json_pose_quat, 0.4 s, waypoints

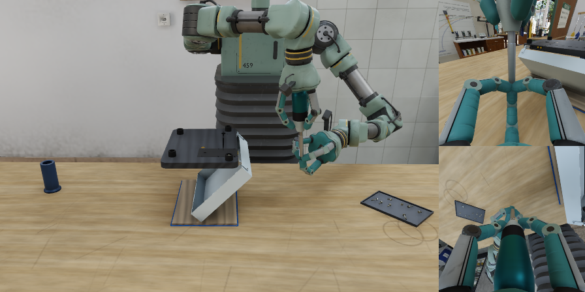R 547 75 234, -10 12 -99, -84 -54 2, 23, tips 0 -19 146, 21 8 146, -12 12 146. L 543 81 130, 71 -71 -6, -60 -64 48, 0, tips 0 8 132, 7 -4 132, -6 -3 131. Base. Camera 1416 -90 515, -93 -4 -37, -4 100 -1
{"right": {"position": [0.547, 0.075, 0.234], "rotation": [0.029, -0.873, 0.481, 0.073], "gripper": 0.023, "thumb": [0.000, -0.019, 0.146], "index": [0.021, 0.008, 0.146], "middle": [-0.012, 0.012, 0.146]}, "left": {"position": [0.543, 0.081, 0.130], "rotation": [0.410, 0.720, -0.104, 0.550], "gripper": 0.000, "thumb": [0.000, 0.008, 0.132], "index": [0.007, -0.004, 0.132], "middle": [-0.006, -0.003, 0.131]}, "base": [0.000, 0.000, 0.000]}

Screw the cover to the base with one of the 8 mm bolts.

{"right": {"position": [0.547, 0.075, 0.254], "rotation": [0.028, -0.846, 0.527, 0.077], "gripper": 0.009, "thumb": [0.002, 0.006, 0.131], "index": [-0.011, -0.010, 0.123], "middle": [0.017, -0.007, 0.122]}, "left": {"position": [0.543, 0.081, 0.131], "thumb": [0.000, 0.005, 0.131], "index": [0.003, -0.002, 0.130], "middle": [-0.003, -0.001, 0.129]}}
